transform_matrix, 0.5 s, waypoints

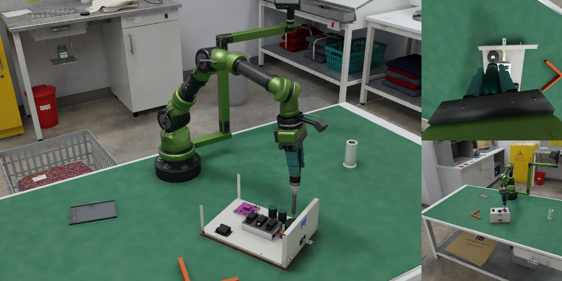R 515 140 232, 13 10 -99, 58 -81 0, 32. Camera 1417 -569 905, -79 40 -46, 47 88 -4
matrix: 0.803 0.582 0.129 0.515 0.574 -0.814 0.096 0.140 0.160 -0.003 -0.987 0.232; gripper: 0.032

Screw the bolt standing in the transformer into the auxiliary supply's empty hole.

matrix: 0.808 0.575 0.130 0.456 0.566 -0.818 0.103 0.015 0.165 -0.009 -0.986 0.243; gripper: 0.000
